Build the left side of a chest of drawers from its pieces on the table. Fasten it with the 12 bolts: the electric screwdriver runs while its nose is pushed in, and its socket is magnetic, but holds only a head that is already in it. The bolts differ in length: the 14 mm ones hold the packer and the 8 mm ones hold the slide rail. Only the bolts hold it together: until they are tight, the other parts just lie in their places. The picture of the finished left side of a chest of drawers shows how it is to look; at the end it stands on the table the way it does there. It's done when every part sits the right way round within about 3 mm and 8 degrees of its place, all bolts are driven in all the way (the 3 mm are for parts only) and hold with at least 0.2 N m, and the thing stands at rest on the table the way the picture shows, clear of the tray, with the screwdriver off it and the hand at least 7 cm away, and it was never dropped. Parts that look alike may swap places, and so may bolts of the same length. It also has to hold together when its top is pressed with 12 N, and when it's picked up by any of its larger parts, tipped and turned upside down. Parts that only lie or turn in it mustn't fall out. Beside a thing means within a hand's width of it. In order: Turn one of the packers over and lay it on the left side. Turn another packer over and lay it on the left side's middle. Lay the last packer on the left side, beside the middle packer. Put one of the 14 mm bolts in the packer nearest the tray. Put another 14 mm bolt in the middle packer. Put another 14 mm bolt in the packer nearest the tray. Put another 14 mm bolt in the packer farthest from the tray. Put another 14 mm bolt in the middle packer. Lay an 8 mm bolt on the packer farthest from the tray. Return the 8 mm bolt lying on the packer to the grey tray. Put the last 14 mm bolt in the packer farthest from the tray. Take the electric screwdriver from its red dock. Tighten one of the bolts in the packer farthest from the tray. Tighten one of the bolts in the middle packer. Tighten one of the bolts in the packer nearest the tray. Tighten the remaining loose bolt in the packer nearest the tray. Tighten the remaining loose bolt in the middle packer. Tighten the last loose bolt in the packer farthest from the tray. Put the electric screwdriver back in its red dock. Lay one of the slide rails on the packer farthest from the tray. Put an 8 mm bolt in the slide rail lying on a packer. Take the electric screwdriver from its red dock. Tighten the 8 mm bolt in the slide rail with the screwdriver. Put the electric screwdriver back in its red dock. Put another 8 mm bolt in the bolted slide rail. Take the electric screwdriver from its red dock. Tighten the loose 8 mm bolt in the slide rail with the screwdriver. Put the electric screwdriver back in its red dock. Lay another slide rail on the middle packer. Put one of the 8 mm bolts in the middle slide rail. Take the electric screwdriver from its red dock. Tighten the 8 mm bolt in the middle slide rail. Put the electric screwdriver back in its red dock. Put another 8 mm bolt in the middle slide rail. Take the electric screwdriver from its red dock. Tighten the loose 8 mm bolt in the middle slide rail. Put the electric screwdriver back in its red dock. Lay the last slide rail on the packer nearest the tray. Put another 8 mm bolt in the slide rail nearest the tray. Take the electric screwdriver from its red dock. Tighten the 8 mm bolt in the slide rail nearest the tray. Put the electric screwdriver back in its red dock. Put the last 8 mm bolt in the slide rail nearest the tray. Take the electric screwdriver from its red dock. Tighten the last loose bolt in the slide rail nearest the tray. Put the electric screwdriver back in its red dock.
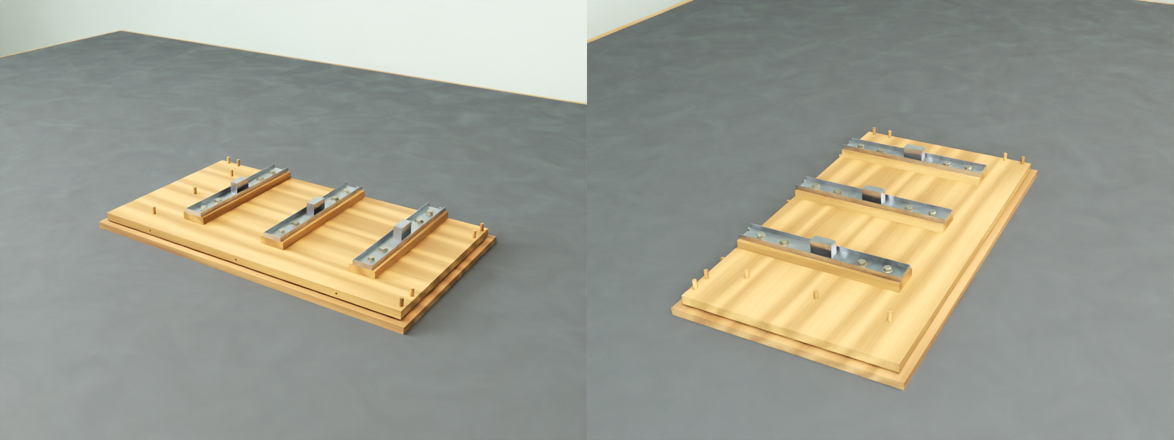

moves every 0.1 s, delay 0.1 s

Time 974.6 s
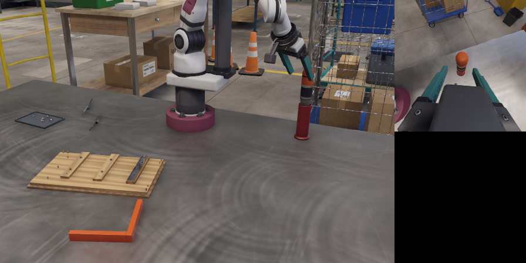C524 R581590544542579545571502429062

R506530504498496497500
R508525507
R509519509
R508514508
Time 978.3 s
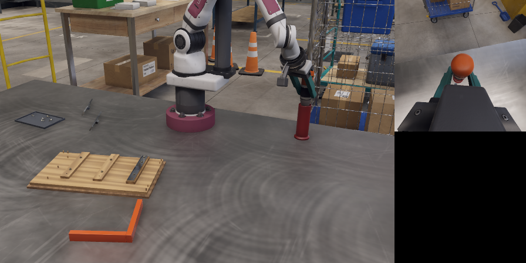C524 R586605549542579545573500432034

R500491501500500500500
R500484500
R501477500
R501469501
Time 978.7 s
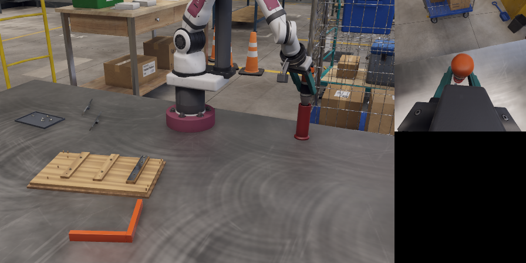C524 R586600549542579545573499432034

R500464501
R500461500
R500460500
R499462500
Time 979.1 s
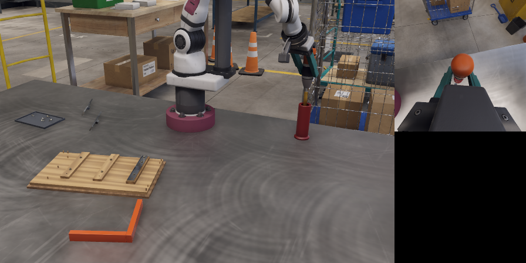C524 R586582549542579544573499432034

R498463500502503501500
R495461497506510505500
R488464493511518510500
R476476488515526515500
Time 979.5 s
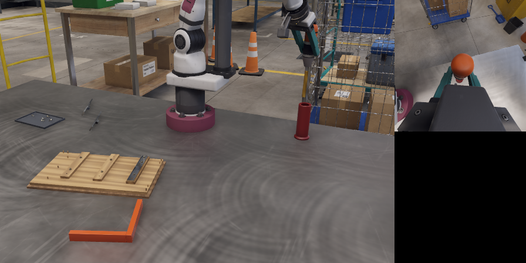C524 R584568548542579545566507425034

R466487485518532519500
R464494487519534520500
R466498489519534520500
R467500489518534521500
